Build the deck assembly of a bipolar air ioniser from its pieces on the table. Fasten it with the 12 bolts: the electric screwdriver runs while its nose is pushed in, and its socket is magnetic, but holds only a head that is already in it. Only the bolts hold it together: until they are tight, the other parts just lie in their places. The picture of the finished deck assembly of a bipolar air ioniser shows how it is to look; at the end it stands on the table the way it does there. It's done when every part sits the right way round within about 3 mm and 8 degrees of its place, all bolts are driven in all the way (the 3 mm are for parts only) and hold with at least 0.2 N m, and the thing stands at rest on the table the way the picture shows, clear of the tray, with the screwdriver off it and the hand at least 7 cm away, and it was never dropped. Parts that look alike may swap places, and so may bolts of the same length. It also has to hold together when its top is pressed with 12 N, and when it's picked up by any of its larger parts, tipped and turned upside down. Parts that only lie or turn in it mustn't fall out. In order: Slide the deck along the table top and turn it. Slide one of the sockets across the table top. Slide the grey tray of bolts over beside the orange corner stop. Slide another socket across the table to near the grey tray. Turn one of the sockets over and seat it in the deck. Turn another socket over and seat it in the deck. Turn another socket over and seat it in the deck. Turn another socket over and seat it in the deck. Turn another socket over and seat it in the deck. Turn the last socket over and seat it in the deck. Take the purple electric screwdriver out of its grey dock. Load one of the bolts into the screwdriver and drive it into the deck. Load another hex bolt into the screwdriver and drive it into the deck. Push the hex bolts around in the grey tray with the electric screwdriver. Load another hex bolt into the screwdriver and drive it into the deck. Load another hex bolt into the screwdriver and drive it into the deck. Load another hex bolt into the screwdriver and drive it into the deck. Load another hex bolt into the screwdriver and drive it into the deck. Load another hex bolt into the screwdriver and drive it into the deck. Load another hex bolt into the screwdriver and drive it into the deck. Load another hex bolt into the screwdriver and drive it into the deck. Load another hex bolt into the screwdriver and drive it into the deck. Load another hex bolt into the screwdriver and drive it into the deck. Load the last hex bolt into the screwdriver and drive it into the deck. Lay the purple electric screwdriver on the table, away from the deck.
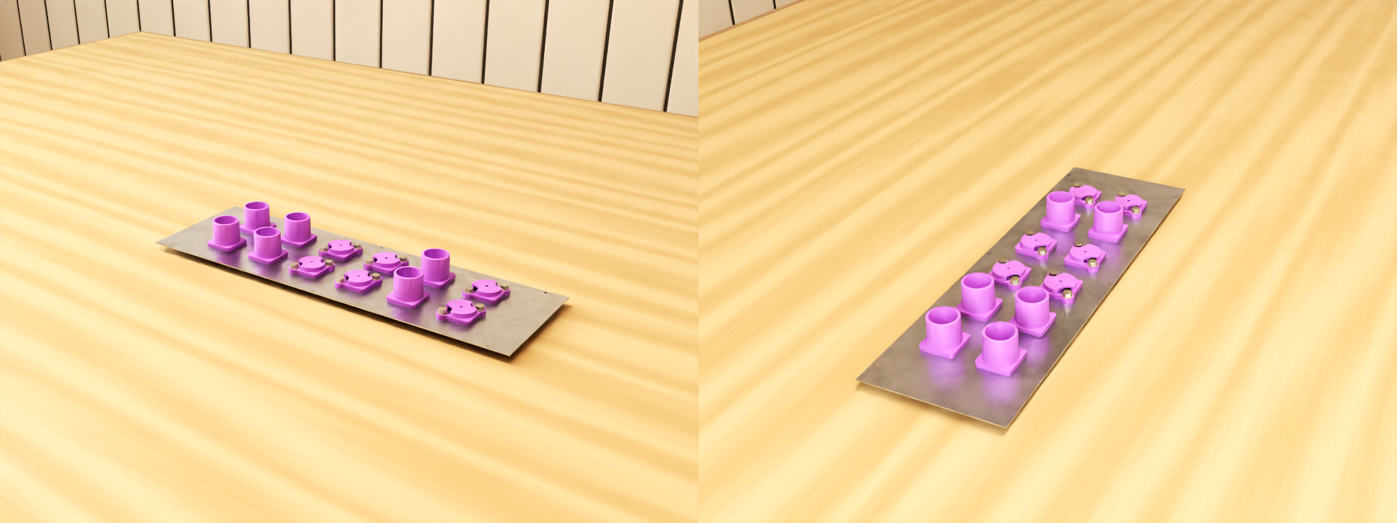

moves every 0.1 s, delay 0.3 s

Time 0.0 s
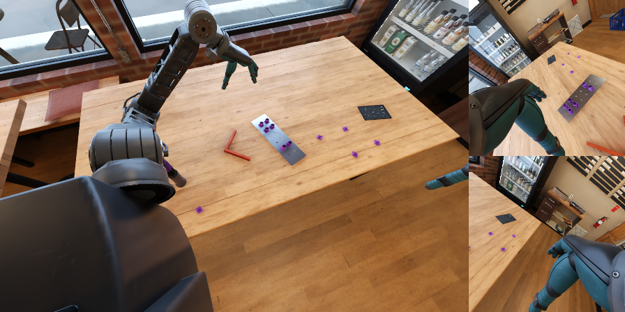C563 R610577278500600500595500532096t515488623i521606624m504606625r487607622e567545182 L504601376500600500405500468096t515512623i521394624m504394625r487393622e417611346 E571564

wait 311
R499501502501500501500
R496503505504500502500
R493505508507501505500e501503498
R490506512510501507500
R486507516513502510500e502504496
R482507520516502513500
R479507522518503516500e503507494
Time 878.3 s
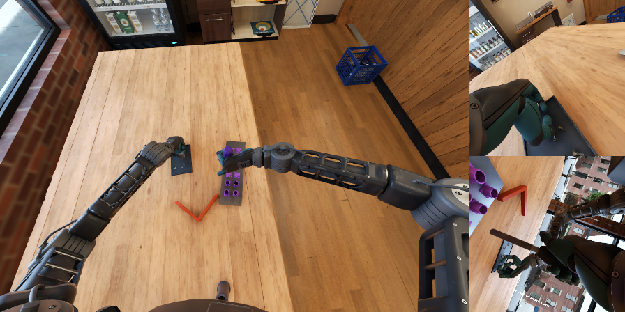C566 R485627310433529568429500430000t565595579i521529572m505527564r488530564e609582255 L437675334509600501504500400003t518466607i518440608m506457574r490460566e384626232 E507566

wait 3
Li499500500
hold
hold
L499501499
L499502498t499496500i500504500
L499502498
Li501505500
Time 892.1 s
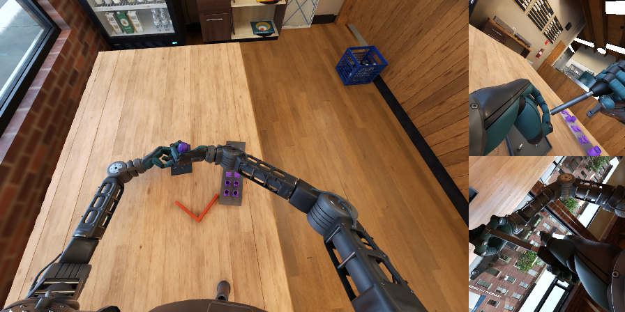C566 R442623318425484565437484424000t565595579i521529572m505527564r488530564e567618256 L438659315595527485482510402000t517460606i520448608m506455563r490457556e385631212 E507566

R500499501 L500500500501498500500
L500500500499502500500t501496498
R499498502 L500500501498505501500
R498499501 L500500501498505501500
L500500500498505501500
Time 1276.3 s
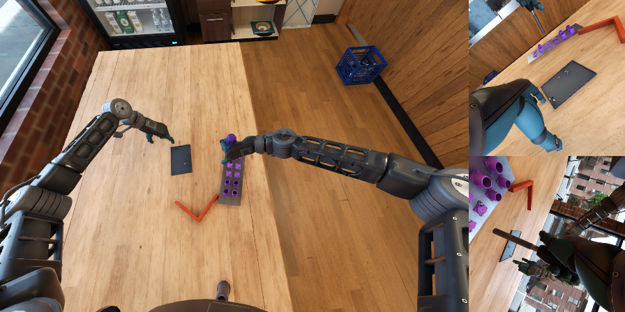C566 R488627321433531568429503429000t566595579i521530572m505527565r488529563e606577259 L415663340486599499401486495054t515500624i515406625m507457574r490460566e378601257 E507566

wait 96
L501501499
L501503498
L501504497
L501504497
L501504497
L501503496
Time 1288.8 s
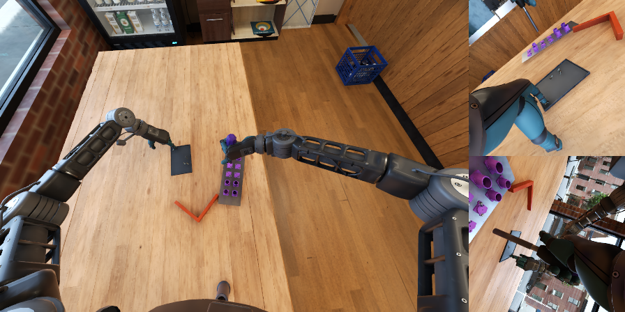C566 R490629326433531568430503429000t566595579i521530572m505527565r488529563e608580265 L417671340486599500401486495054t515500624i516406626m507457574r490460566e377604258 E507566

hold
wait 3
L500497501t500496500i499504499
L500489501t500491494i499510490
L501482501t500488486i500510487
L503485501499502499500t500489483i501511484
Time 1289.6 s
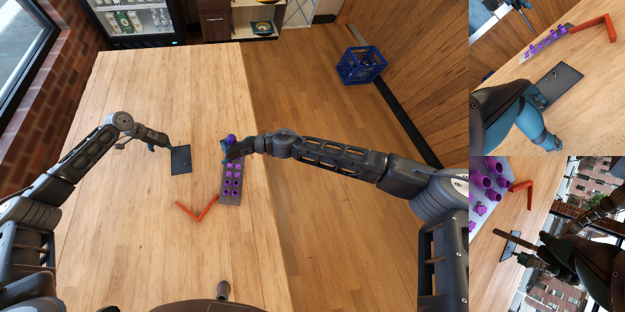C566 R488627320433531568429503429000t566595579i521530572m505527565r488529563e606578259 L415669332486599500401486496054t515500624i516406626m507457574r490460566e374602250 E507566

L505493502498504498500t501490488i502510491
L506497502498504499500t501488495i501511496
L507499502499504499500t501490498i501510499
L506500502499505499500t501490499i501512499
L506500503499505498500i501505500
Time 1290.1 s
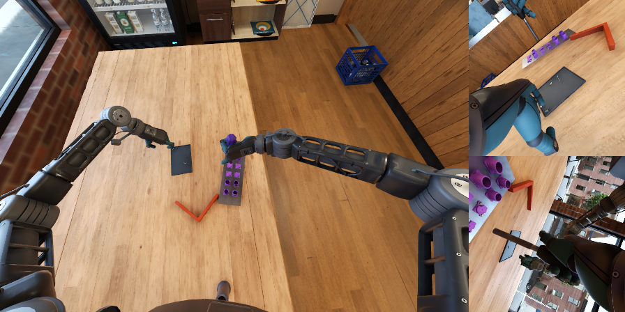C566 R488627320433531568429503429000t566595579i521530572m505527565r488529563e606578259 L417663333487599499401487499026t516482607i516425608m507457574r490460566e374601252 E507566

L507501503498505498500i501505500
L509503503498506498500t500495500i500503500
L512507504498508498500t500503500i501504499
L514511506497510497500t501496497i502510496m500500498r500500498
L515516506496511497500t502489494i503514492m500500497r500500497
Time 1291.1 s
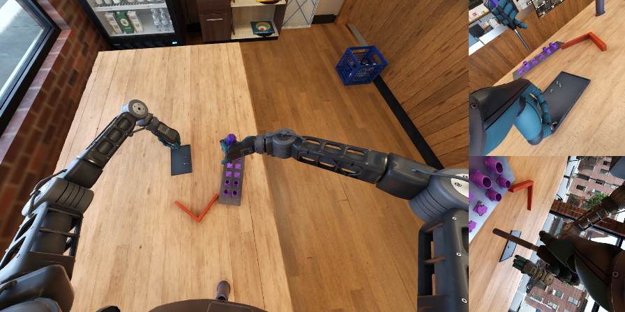C566 R490629326433531568430503429000t566595579i521530572m505527565r488529563e608579265 L430672342494600493404496527000t518461603i521449604m507457572r490460564e392608270 E507566

hold
hold
hold
hold
hold
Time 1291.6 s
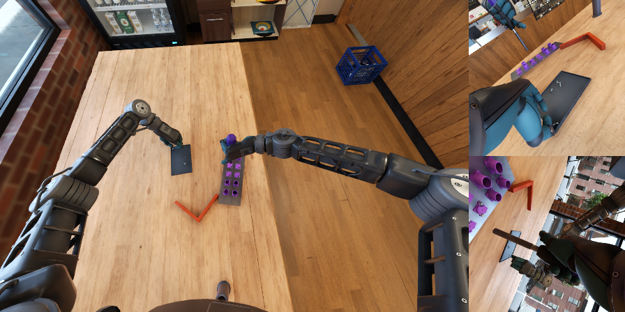C566 R488627320433531568429503429000t566595579i521530572m505527565r488529563e606578259 L428670336494600493404496527003t518466606i518440608m507456574r490460566e390606265 E507566

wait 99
Lt500502500i500497500
L498498500501500500500t500507501i499493500
L496496501501499500500t500503500i500498500
L495494502501498501500t499510500i498490500
L496494502501498501500t499506500i499497500
L495494502502498501500t498512502i498488501
L494495502t499506501i500498500
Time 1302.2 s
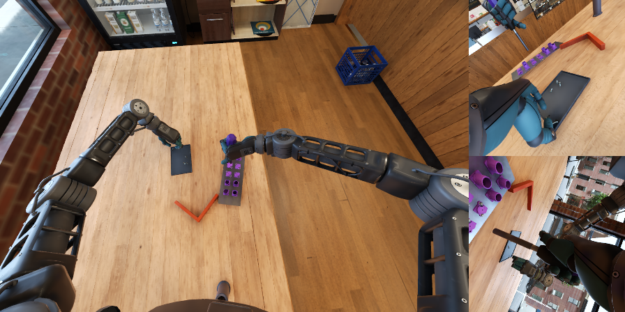C566 R488627320433531568429503429000t566595579i521530572m505527565r488529563e606578259 L426669337493600494403495526013t517473607i518434608m507456574r490460566e388605264 E507566

L494495502501498501500t499509504i498488507
L494494502502498502500t499507508i499491510
L493494503502497502500t499507507i499490509
L490495504502496502500t500507508i500490509
L486497507504495503500t500509508i500491507
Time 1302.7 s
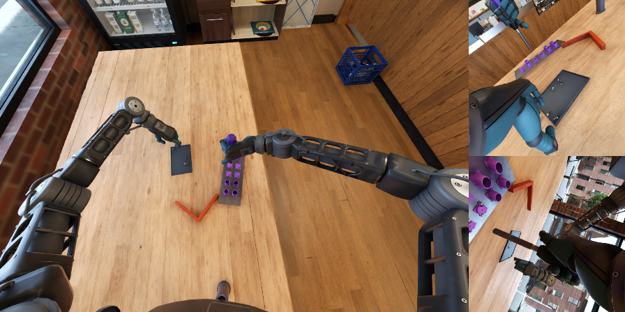C566 R488627320433531568429503429000t566595579i521530572m505527565r488529563e606578259 L424665338491600497403492522035t515487612i515418615m507456574r490460566e386604263 E507566

L482500508505494503500t502508507
L486501506503496502500t502505504i500498501
L494500502501498501500
Lt500502500
Lt498502500
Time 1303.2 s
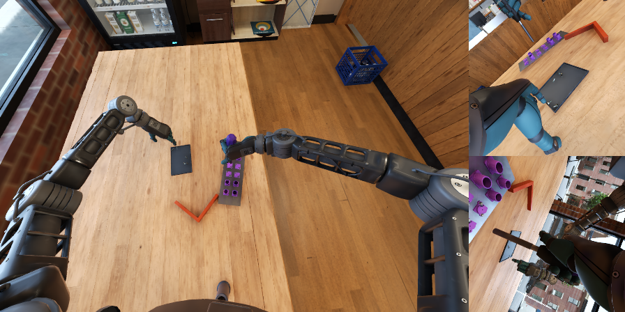C566 R488627320433531568429503429000t566595579i521530572m505527565r488529563e606578259 L416664341487599502402487513053t516499624i515406625m507456574r490460566e382602261 E507566

Lt498501500
L500500501
hold
hold
hold
hold
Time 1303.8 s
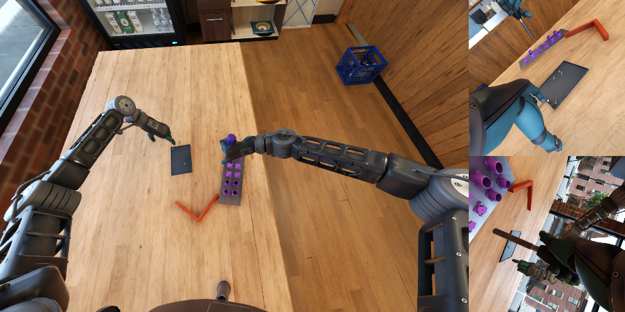C566 R488627320433531568429503429000t566595579i521530572m505527565r488529563e606578259 L416664341487599502402486512055t515501624i515406625m507456574r490460566e382602261 E507566

L500500500
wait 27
L500500499
L500501498
L500502497
L500503496
L500503496
L499504496
L499504497
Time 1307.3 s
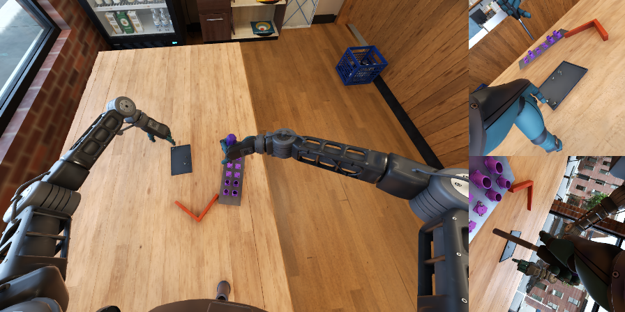C566 R488627320433531568429503429000t566595579i521530572m505527565r488529563e606578259 L416665340487599502402486512055t515501624i515406625m507456574r490460566e382603260 E507566

L500503497
L500503497
L500504497
L500504498
L500505499
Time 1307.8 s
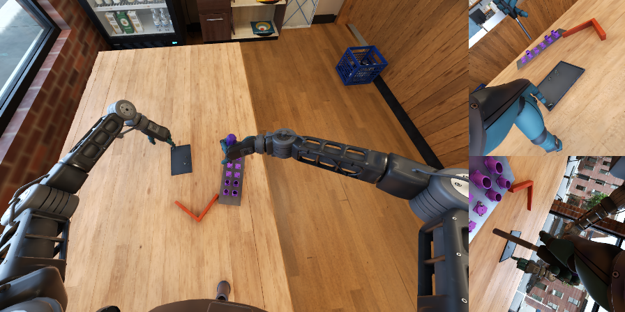C566 R488627320433531568429503429000t566595579i521530572m505527565r488529563e606578259 L416667338487599502402486512055t515501624i515406625m507456574r490460566e380603258 E507566

L500504500
L500503500
L500502501
L500502501
L500500500
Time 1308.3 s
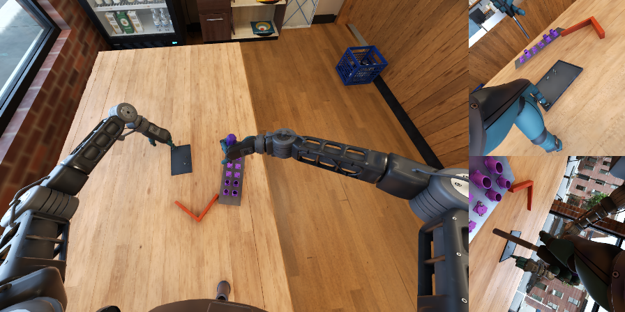C566 R488627320433531568429503429000t566595579i521530572m505527565r488529563e606578259 L416669337487599502402487512055t515501624i515406625m507456574r490460566e381604257 E507566

hold
Li500500501
hold
hold
hold
hold
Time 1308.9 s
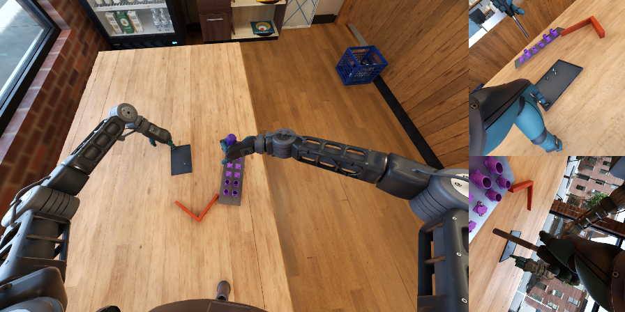C566 R488627320433531568429503429000t566595579i521530572m505527565r488529563e606578259 L416669337487599502402487512055t515501624i515406626m507456574r490460566e381604257 E507566

Li500499499
L502500502500500501500
L504499504
L507499505
L507500504
L507500502
L508500501
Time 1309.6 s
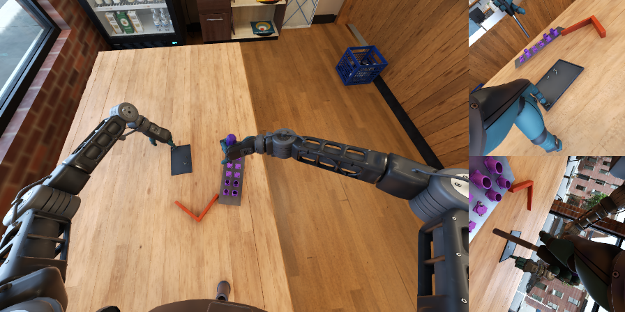C566 R488627320433531568429503429000t566595579i521530572m505527565r488529563e606578259 L417669338486599502402486512055t515501624i515405625m507456574r490460566e382604259 E507566

L509500500
L508500498
L505500497
hold
L500500500
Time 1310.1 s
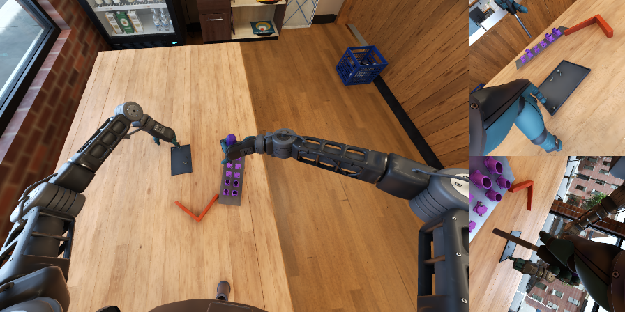C566 R488627320433531568429503429000t566595579i521530572m505527565r488529563e606578259 L421669339486599502402486512055t515501624i515405625m507456574r490460566e383605260 E507566

hold
hold
hold
hold
L500496500t500495499i500508496
L500485500498497499500t500490493i500514487
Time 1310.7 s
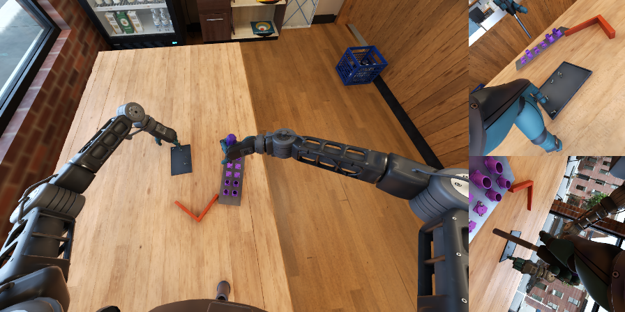C566 R488627320433531568429503429000t566595579i521530572m505527565r488529563e606578259 L422669338486599502402486512055t515501624i515405625m507456574r490460566e383605259 E507566

L501480500496492498500t500487485i501514483
L501485501492486495500t501489484i502510488
L502493501489481493500t502489489i502510495
L502497501488479493500t501489495i501510499
L501497500488479493500t501490499i501512500
L501497500489478493500t501491500i501510500
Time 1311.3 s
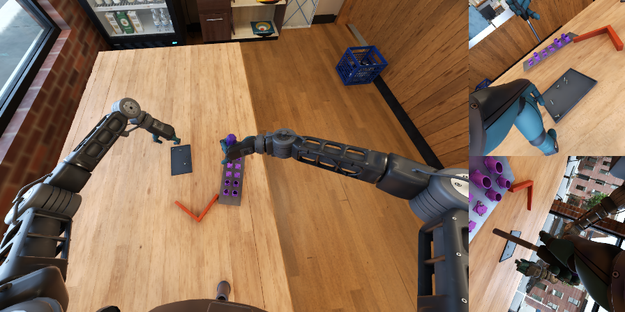C566 R488627320433531568429503429000t566595579i521530572m505527565r488529563e606578259 L423663338492599491400491498030t516485609i516424608m507456574r490460566e382604259 E507566

L500498500489478493500i501505500
L501498499490478493500t500495500i500503500
L501498499491477494500t500499500
L502498498493477496500t500499498i501507497m500500499r500500499e485498484
L502499498495476498500t501492495i503512494m500500497r500500497
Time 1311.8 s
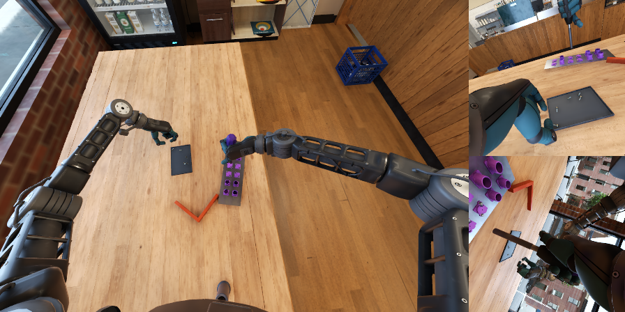C566 R488627320433531568429503429000t566595579i521530572m505527565r488529563e606578259 L424661337513595471409500459008t518471607i518439608m507456574r490460566e381606256 E507566

L502501497498475500500t501488494i502513493m500500497
L502503497501475503500t500503502i499494503m499500502r500500501
L503505496504477507500t499503502i498490505m499500502
L504507496506478510500t499503503m500500502
L505509497507478510500m500500501r500500501
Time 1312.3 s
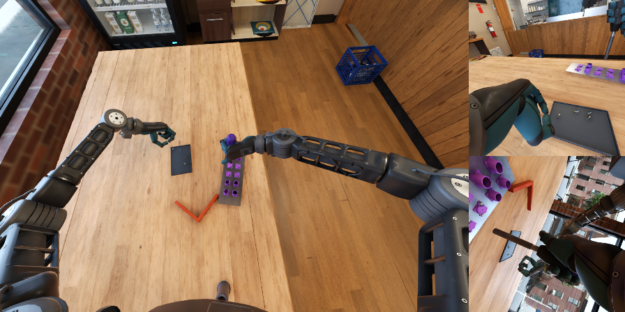C566 R488627320433531568430503429000t566595579i521530572m505527565r488529563e606577259 L426661336530591472436498423000t518462603i520450603m507457571r490459563e371603245 E507566

L505511497507477509500
L505512496507477509500
L506513497507478510500
L505512498506480509500
L503509500505484507500
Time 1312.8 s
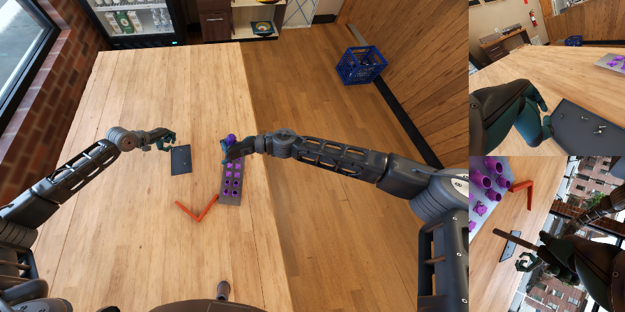C566 R488627320433531568430503429000t566595579i521530572m505527565r488529563e606577259 L427666335521598494474500404003t517466606i518440608m506457574r490460566e366600238 E507566

L500505500503491504500
hold
hold
hold
hold
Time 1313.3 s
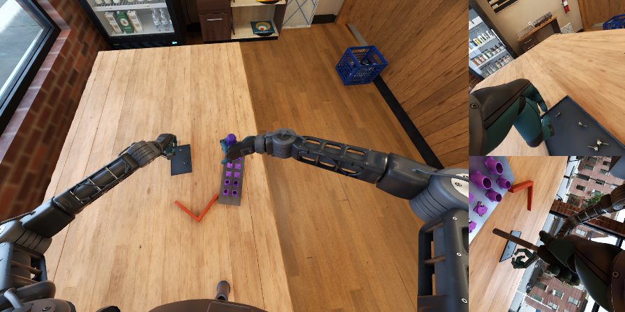C566 R488627320433531568429503429000t566595579i521530572m505527565r488529563e606577259 L429670334509599507500507400003t517466606i518440608m506457574r490460566e369606236 E507566

hold
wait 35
L501500501
L502501501500501500500
L504501500500502500500
L505502500500503500500
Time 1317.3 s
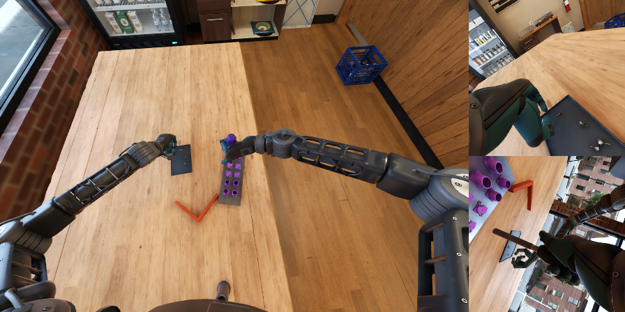C566 R488627320433531568429503429000t566595579i521530572m505527565r488529563e606577259 L429670334509599506500506400003t517466606i518440608m506457574r490460566e369607236 E507566

L506503501500503500500
L505503502500503500500
L505502501500503500500
L504502501500503500500
L504503501500503500500
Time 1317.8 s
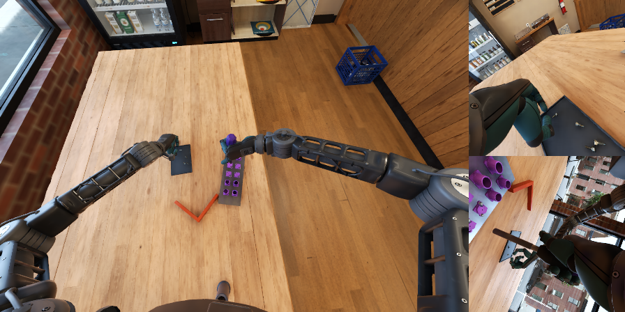C566 R488627320433531568429503429000t566595579i521530572m505527565r488529563e606577259 L431671335509599506495506400003t517466606i518440608m506457574r490460566e370608237 E507566

L504503501501503500500
L503504500
L502505499500501500500
L501504500
L501503501
